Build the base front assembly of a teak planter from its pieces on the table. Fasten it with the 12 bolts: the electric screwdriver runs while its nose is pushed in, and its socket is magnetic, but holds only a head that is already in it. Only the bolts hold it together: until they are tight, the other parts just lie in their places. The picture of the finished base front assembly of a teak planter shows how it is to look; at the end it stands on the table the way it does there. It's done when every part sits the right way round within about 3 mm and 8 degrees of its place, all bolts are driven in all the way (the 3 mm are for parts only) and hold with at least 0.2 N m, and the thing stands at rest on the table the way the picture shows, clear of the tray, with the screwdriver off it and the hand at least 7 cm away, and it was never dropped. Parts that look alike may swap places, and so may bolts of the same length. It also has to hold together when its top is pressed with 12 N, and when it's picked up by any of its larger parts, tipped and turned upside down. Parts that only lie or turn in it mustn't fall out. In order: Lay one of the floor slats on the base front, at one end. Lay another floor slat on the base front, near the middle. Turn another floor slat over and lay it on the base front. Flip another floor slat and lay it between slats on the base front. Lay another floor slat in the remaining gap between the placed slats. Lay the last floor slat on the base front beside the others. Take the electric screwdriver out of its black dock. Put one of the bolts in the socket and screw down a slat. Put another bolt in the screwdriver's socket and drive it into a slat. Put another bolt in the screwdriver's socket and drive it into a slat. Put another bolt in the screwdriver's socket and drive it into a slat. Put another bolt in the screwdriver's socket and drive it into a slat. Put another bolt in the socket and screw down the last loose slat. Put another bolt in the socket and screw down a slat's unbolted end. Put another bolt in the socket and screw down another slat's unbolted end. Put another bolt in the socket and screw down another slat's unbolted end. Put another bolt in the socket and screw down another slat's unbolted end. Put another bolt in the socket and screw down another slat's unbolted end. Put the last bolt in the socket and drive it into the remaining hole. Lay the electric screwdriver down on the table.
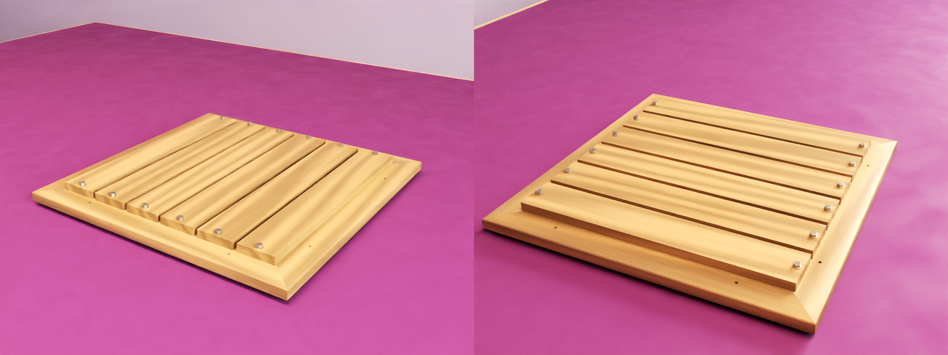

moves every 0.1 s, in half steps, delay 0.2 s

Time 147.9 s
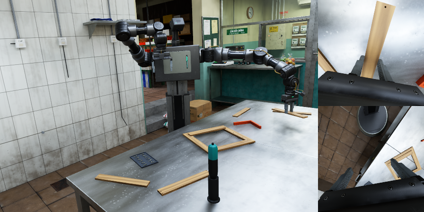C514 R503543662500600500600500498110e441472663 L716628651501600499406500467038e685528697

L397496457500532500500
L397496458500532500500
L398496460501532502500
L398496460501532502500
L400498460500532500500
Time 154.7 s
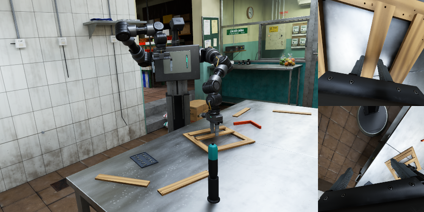C514 R503543662500600500600500498110e441471662 L576637593500600499465501594038e602537641

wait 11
L498498501
hold
L499498503
hold
hold
L500500500
hold
hold
hold
hold
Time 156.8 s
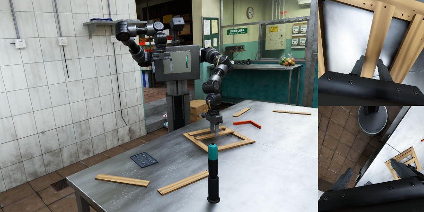C514 R503543662500600500600500498110e441471662 L576637593500600499465501594038e602537641

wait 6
L500500500
L500502500
hold
L500504500
hold
hold
L500500500498500501515
L500500500498500501507
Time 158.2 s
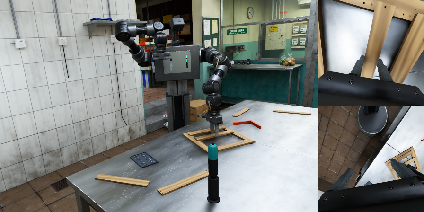C514 R503543662500600500600500498110e441471662 L576638593500600499465501594038e602537641

hold
hold
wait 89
L500496500
L500482500
L500464500500498500500
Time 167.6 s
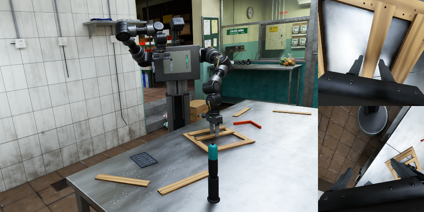C514 R503543662500600500600500498110e441471662 L576638593500600498465502594045e603537641

L499448503497494503500
L499442504492488507500
L499456504483474514500
L500476506476462518500e593488515
Re500500500 L499486509470454524500
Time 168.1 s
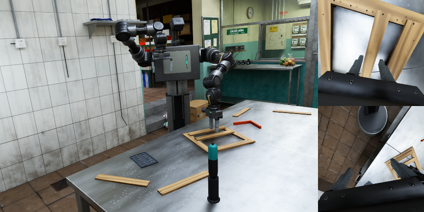C514 R503543662500600500600500498110e441471662 L575627593497600494459505591045e614529641

L497484509466452527500
L498480507466452527500
L502490512468452525500
L502484508466452525500
L503486510466450525500
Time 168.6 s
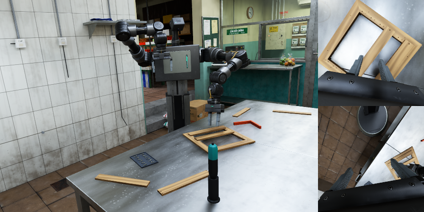C514 R503543662500600500600500498110e441472662 L575623595486592463424514564045e635532648

L503484510466450527500
L505484509468452525500
L505484509471458521500
L502488508474464518500
L502492506481474512500
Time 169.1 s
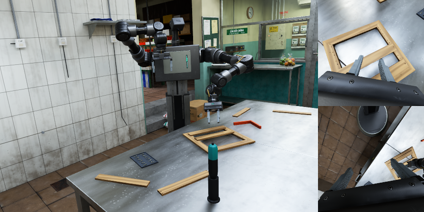C514 R503543662500600500600500498110e441472662 L576618598490574433403507522045e643541653

L501494504488484508500
L503496501493492504500
hold
hold
hold
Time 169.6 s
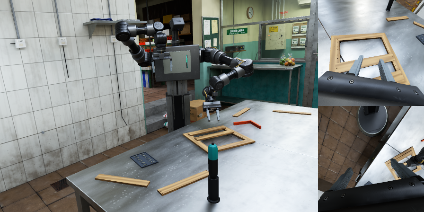C514 R503543662500600500600500498110e441471662 L577617599496564423400500505045e643545654

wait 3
L501500502 B500500503
R506500498500498500500 L509500503500498500500 B500500510
R513500496500496500500 L523500507500496500500 B500500520
R525500494500494500500 L539500511500494500500 B500500530
R532500494500492500500 L547500517500492500500 B500500539
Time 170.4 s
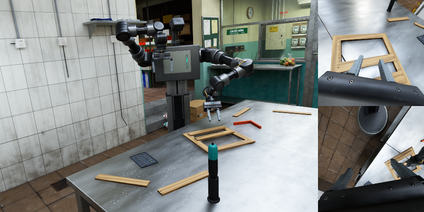C514 R505543661500600500600500501110e445471659 L581617600499564423400500502045e647545658

R532498494500490500500 L548500519500490500500 B500500547
R530498495500490500500 L544500520500492500500 B500500555
R527500498500492500500 L538500520500492500500 B500500561
R523500499500492500500 L536500520500492500500 B500500569
R523500501498494501500 L530500522500494500500 B500500573
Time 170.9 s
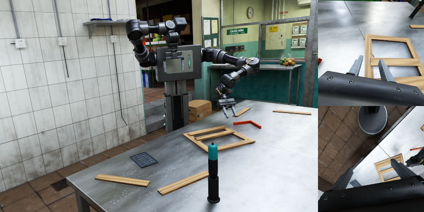C514 R528543657500600500597500525110e470471645 L616617616517564425402500479045e669545686

R520500502498494501500 L527500521500494500500 B500500578
R516500504 L520498519500496500500 B500500580
R511498503500496500500 L515498514500496500500 B500500581
R507498502 L508498512 B500500583
R503500503 L504500507500498500500 B500500581
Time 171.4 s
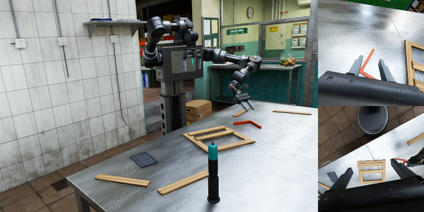C514 R560543661500600500583500555110e509471633 L657617651540564435415500448045e685545733

B500500581
R498500501 L499500498 B500500578
R495498497 L494500494500502500500 B500500575
R490498495500502500500 L491500486 B500500570
R487500493500504500500 L492498480500504500500 B500500563
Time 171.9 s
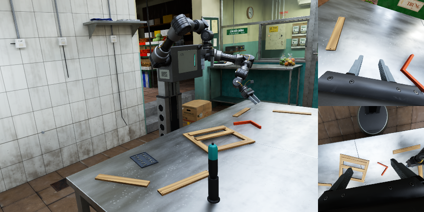C514 R585543672500600500565500576110e539471631 L680617689557564448433500426045e685545770

R486500488500506500500 L489498472500506500500 B500500557
R483500486500506500500 L490498468500506500500 B500500550
R483500484502506499500 L489500464500506500500e501496468 B500500542
R480500483502508499500 L490500461500506500500 B500500533
R479500479500508500500 L490498455500508500500 B500500523
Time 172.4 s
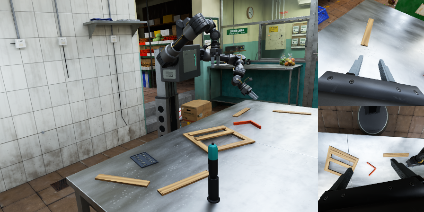C514 R600543684500600500548500588110e567471633 L690617720566564461449500414045e676545803

R478500477500508500500 L489498451500510500500 B500500514
R476500478500508500500 L489498451500510500500
R477500480500510500500 L488500454500508500500
R483500484 L491500463500506500500
R491500490500504500500 L494500479
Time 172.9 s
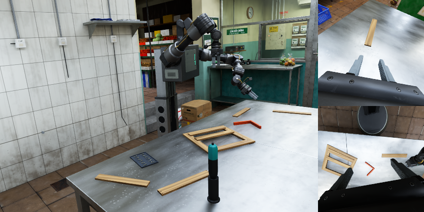C514 R599543683500600500549500587110e568472629 L690617718565564460448500415045e674545801

R495500497 L497500490500502500500
hold
hold
hold
hold
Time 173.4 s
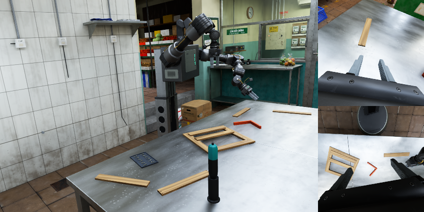C514 R597543682500600500551500586110e566472628 L689617714564564458446500416045e674546799

hold
hold
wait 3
L502500499500500500504
L512504498
L528510496
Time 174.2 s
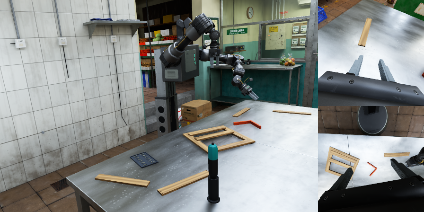C514 R597543681500600500551500586110e566472628 L689617714564564458446500416045e674546799

L550518491
L568524490500500500504
L579530486
L582530487500500500503
L580528488
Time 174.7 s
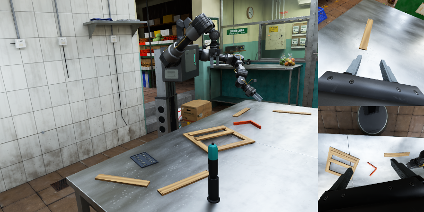C514 R597543682500600500551500586110e566472628 L700621712564565459446500416053e674545798

L574526490
L558522491
L540516494
L520508496
L506502498499502498505
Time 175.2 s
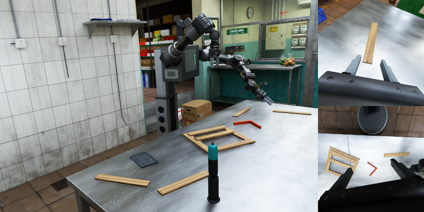C514 R597543681500600500551500586110e566472628 L719628709564565459446500416056e673548794

hold
L500498500500500500500
L500498500500500500497
L500500500500500500500
hold
